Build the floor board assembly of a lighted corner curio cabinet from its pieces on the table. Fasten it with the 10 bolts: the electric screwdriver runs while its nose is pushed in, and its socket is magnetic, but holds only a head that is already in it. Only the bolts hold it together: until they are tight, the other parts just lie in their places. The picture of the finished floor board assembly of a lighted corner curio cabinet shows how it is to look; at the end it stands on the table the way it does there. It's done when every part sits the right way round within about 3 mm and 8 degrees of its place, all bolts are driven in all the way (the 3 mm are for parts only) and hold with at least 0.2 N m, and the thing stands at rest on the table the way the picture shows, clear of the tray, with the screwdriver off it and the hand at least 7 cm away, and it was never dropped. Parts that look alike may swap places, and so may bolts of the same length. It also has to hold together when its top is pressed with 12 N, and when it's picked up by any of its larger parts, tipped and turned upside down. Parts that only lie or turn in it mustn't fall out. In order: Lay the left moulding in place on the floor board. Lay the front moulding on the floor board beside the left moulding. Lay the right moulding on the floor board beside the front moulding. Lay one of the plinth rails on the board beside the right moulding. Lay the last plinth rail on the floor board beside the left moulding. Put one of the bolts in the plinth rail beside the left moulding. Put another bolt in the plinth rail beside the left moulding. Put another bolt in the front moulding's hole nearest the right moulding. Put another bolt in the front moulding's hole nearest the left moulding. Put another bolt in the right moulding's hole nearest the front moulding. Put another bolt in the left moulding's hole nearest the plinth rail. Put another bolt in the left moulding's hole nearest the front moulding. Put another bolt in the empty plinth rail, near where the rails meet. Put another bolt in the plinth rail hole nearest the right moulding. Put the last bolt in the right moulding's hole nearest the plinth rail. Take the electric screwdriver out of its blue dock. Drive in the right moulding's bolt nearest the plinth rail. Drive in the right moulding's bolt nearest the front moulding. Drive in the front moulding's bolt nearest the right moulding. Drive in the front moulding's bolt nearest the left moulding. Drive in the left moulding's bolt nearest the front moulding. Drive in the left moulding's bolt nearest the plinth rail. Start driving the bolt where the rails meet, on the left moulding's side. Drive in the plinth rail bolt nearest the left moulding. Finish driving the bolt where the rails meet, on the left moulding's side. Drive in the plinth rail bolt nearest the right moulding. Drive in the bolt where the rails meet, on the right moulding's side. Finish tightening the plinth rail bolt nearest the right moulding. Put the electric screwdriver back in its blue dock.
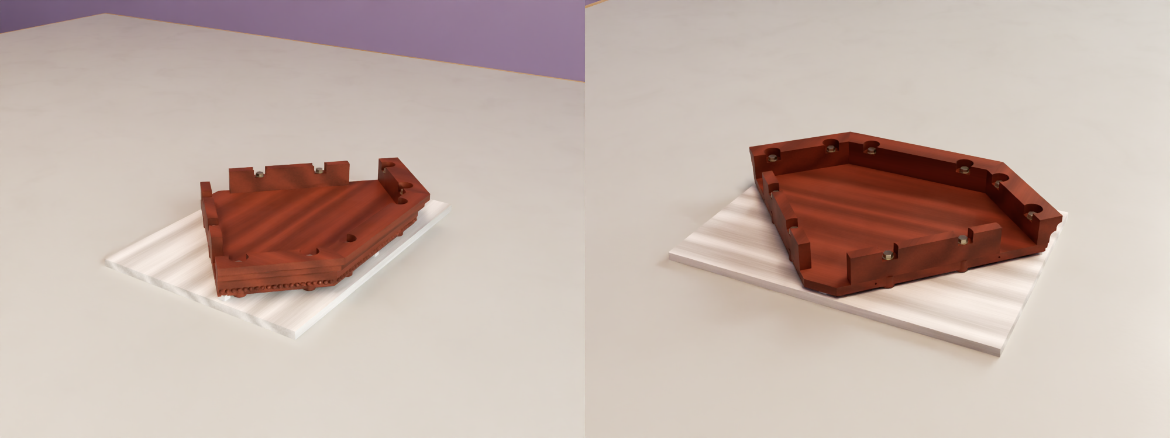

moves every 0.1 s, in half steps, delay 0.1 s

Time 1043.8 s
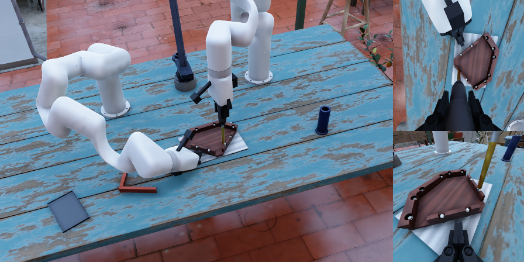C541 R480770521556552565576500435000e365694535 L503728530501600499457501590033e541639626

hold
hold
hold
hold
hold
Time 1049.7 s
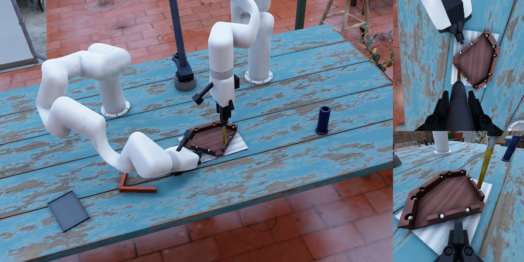C541 R480770521556552565576500435000e365694535 L505730531500600499457501590033e542638627

L504510502
L504512502
L503514503
hold
L503512503
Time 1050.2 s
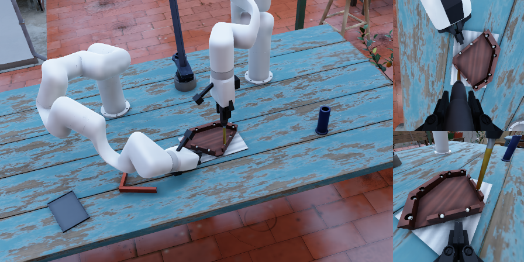C541 R480770521556552565576500435000e365694535 L505730531500600499457500590033e542638627

hold
hold
L504512502
hold
hold
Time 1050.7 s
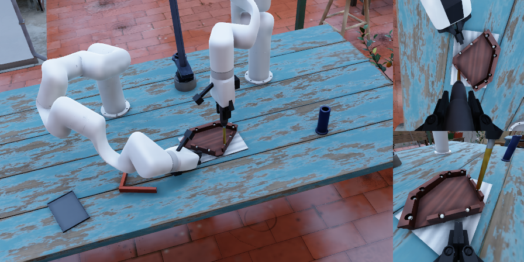C541 R480770521556552565576500435000e365694535 L505730531500600499457501590033e542638627

hold
hold
hold
hold
hold
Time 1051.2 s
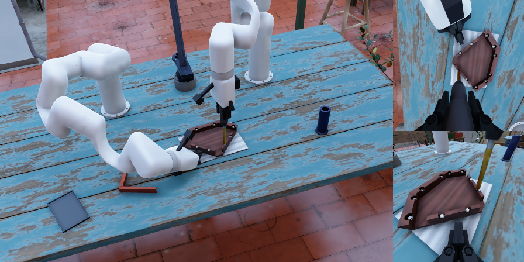C541 R480770521556552565576500435000e365694535 L505731531499600499457501590033e542638627

hold
hold
hold
hold
hold
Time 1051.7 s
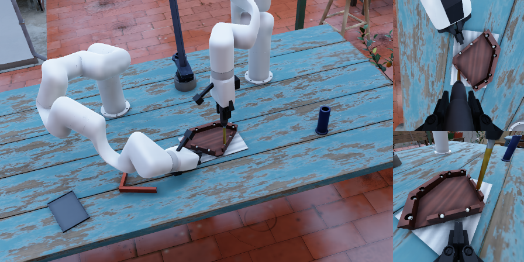C541 R480770521556552565576500435000e365694535 L505731531499600499457501590033e542638627

hold
hold
hold
hold
hold
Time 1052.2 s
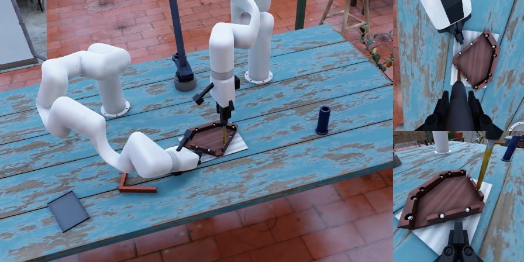C541 R480770521556552565576500435000e365694535 L505731531500600499457501590033e542638627

hold
hold
hold
hold
hold
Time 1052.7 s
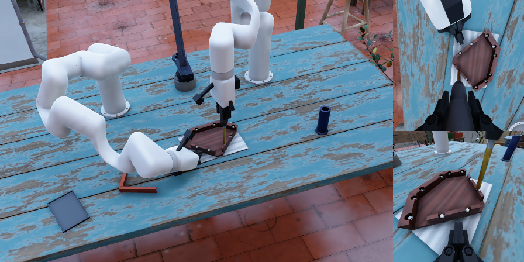C541 R480770521556552565576500435000e365694535 L505731531500600499457501590033e542638627

hold
hold
L504508502
L504504502
L503500499
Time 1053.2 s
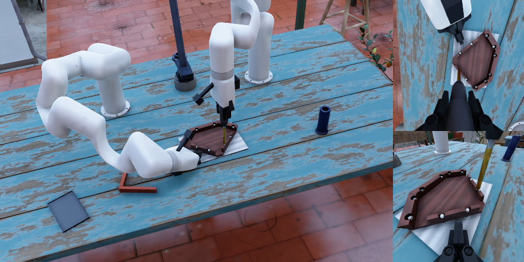C541 R480770521556552565576500435000e365694535 L505730531499600499457501590033e542638627

L501498498
L501496498
hold
hold
hold
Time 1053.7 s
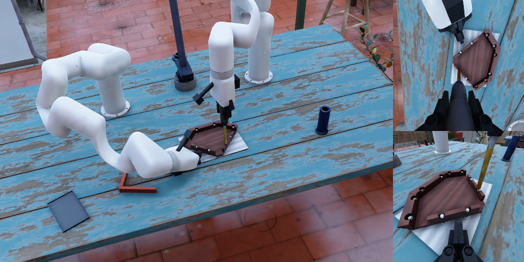C541 R480770521556552565576500435000e365694535 L505730531501600499457501590033e542638627

hold
hold
hold
hold
hold
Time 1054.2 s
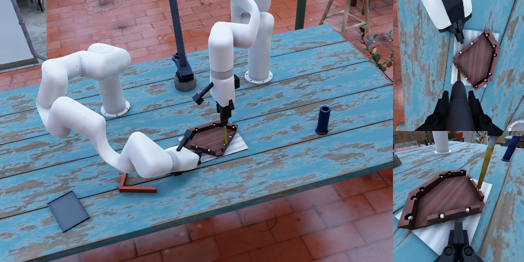C541 R480770521556552565576500435000e365694535 L505730531501600499457501590033e542638627

hold
hold
hold
hold
hold
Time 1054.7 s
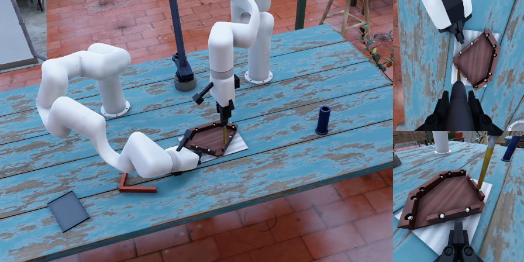C541 R480770521556552565576500435000e365694535 L505730531501600499457501590033e542638627

hold
hold
hold
hold
hold
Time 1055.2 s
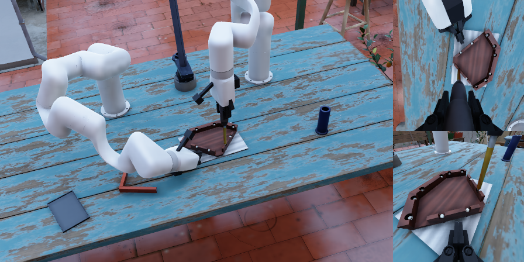C541 R480770521556552565576500435000e365694535 L505730531501600499457501590033e542638627

hold
hold
hold
hold
hold
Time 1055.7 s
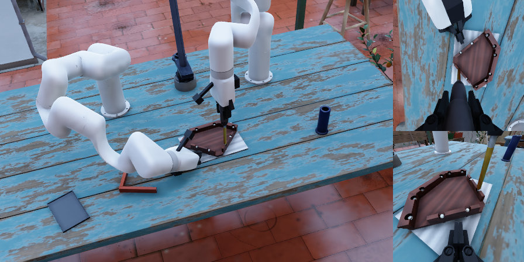C541 R480770521556552565576500435000e365694535 L505730531501600499457501590033e542638627

hold
hold
hold
hold
hold
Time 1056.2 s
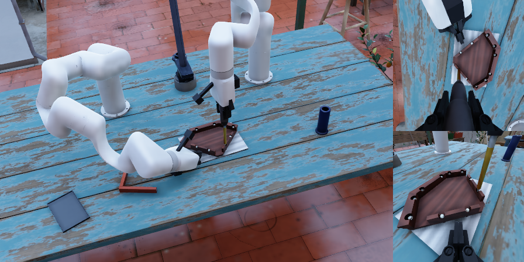C541 R480770521556552565576500435000e365694535 L505730531501600499457501590033e542638627

hold
hold
hold
hold
hold
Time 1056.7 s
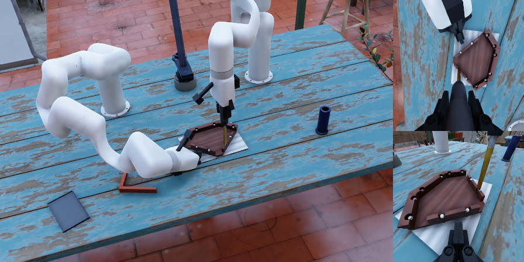C541 R480770521556552565576500435000e365694535 L505730531501600499457501590033e542638627

hold
hold
hold
hold
hold
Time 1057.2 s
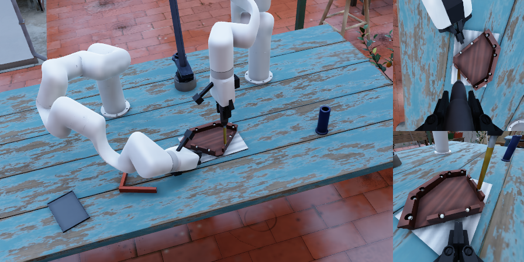C541 R480770521556552565576500435000e365694535 L505730531501600499457501590033e542638627

hold
hold
hold
hold
hold
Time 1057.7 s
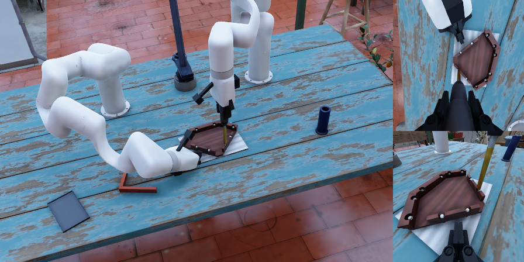C541 R480770521556552565576500435000e365694535 L505730531501600499457501590033e542638627

hold
hold
hold
hold
hold
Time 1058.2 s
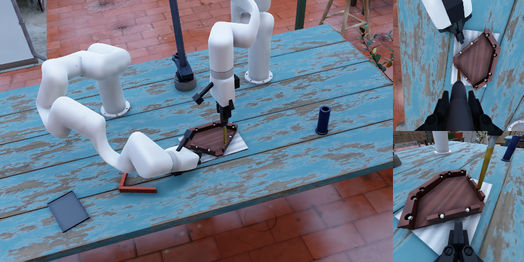C541 R480770521556552565576500435000e365694535 L505730531501600499457501590033e542638627

hold
hold
hold
hold
hold
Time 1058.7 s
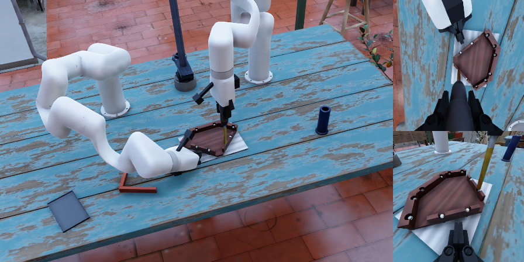C541 R480770521556552565576500435000e365694535 L505730531501600499457501590033e542638627

hold
hold
hold
hold
hold
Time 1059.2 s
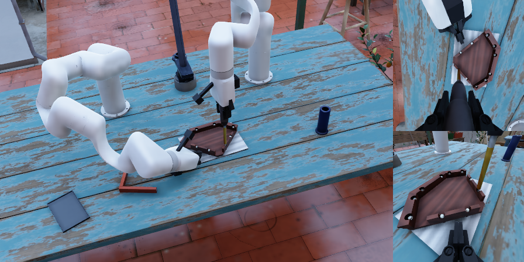C541 R480770521556552565576500435000e365694535 L505730531501600499457501590033e542638627

hold
hold
hold
L501496498
hold
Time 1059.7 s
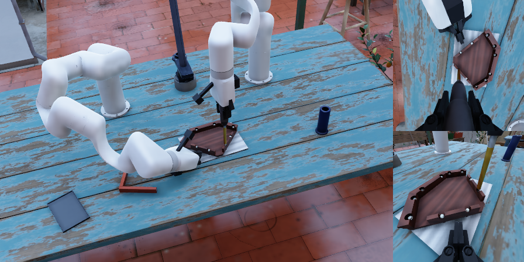C541 R480770521556552565576500435000e365694535 L505730531501600499457501590033e542638627

L500498500
hold
hold
hold
hold
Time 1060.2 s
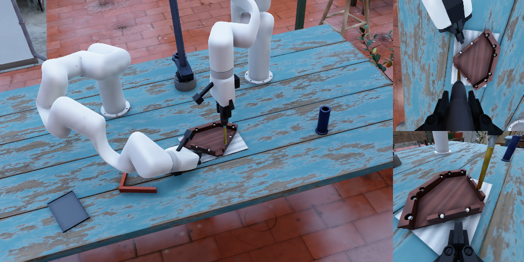C541 R480770521556552565576500435000e365694535 L505729531501600499457501590033e542638627

hold
hold
hold
hold
hold
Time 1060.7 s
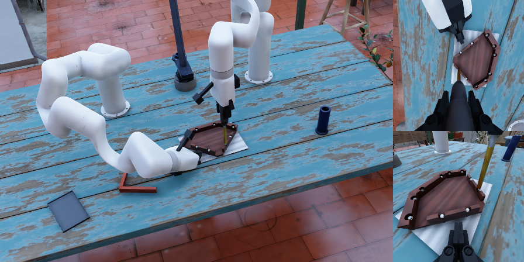C541 R480770521556552565576500435000e365694535 L505729531501600499457501590033e542638627

L501500498
hold
hold
L500500500
hold
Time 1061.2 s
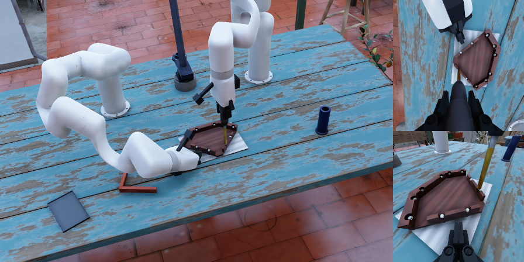C541 R480770521556552565576500435000e365694535 L505730531501600499457501590033e542638627

hold
hold
hold
hold
hold
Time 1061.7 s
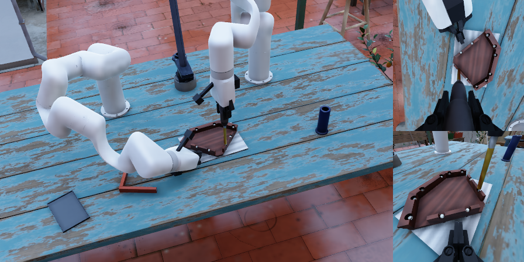C541 R480770521556552565576500435000e365694535 L505730531501600499457501590033e542638627

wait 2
L500500500
L500502500
L501504503
L501506503
L501508503
L501512503
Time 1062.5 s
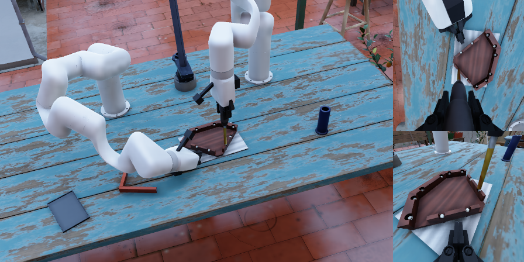C541 R480770521556552565576500435000e365694535 L505730531501600499457501590033e542638627

L501514503
L501514503
hold
L500512504
hold
